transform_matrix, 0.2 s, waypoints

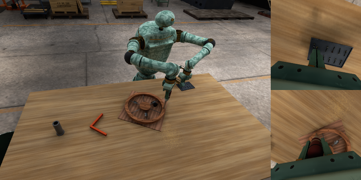R 630 -271 941, 9 6 -99, 50 -87 0, 35. L 460 74 794, -1 -7 -100, 18 98 -7, 2. Base. Camera 1128 -873 1631, -62 41 -66, 50 86 6
right matrix: 0.861 0.500 0.092 0.630 0.497 -0.866 0.056 -0.271 0.108 -0.003 -0.994 0.941; gripper: 0.035
left matrix: -0.984 0.179 -0.007 0.460 0.179 0.981 -0.071 0.074 -0.006 -0.072 -0.997 0.794; gripper: 0.002
base: 0.000 0.000 0.000

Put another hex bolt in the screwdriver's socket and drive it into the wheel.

right matrix: 0.862 0.499 0.089 0.629 0.496 -0.867 0.052 -0.272 0.103 -0.001 -0.995 0.938; gripper: 0.025
left matrix: -1.000 0.000 -0.008 0.464 0.002 0.976 -0.217 0.054 0.007 -0.217 -0.976 0.800; gripper: 0.000
